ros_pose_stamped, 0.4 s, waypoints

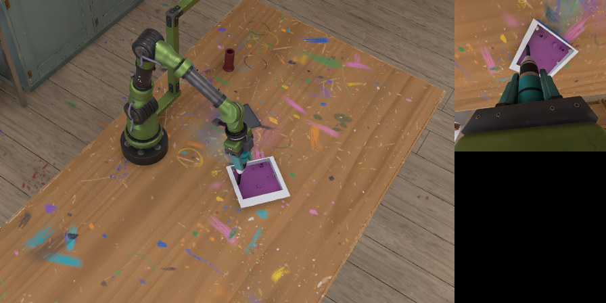R 377 51 170, 26 2 -97, -4 100 1, 41. Camera 841 -889 1657, -29 51 -81, 83 56 6
pose: {position: {x: 0.3773, y: 0.0509, z: 0.1695}, orientation: {x: -0.017, y: 0.991, z: 0.006, w: 0.130}}
gripper: {position: 0.0406}

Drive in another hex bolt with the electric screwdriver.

pose: {position: {x: 0.3768, y: 0.0513, z: 0.1666}, orientation: {x: -0.017, y: 0.991, z: 0.007, w: 0.130}}
gripper: {position: 0.0312}
